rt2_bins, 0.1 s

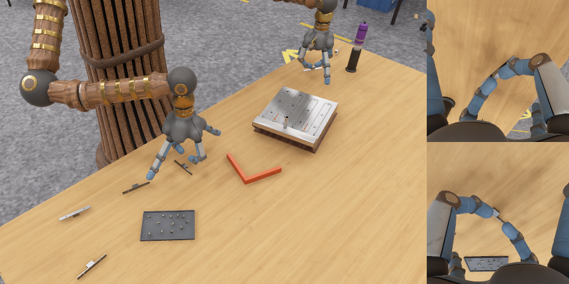R 597 -235 799, 0 -1 -100, 100 2 0, 28, tips 0 -24 163, 143 0 160, 0 24 163, -143 0 160. L 546 530 792, 0 0 -100, -47 -88 0, 11, tips 0 15 163, 127 0 172, 0 -16 163, -127 0 171. Base. Camera 1263 -748 1630, -53 51 -68, 69 73 0

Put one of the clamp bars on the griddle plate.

0 128 128 128 128 128 128 217 128 128 128 128 128 128 128 128 128 128 128 128 136 120 135 128 128 120 255 128 128 128 128 128 128 128 128 128 128 128 128 128 128 128
